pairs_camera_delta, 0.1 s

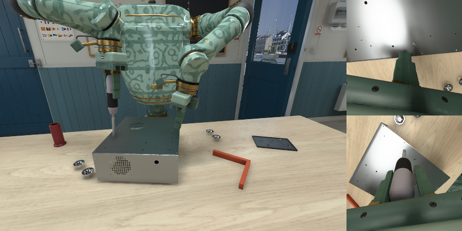R -191 -69 511, -5 96 29, -72 -24 65, 36. L 15 33 545, -19 89 42, 36 -33 87, 0. Base. Camera 364, -1 -94 -35

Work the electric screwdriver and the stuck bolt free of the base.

R: position x=-1 y=+1 z=+0 rotation rx=+0.0 ry=-1.9 rz=-0.7 | L: rotation rx=+0.0 ry=+0.0 rz=+0.0 grip=+1 | base forward=+0 left=+0 turn_left=+0.0
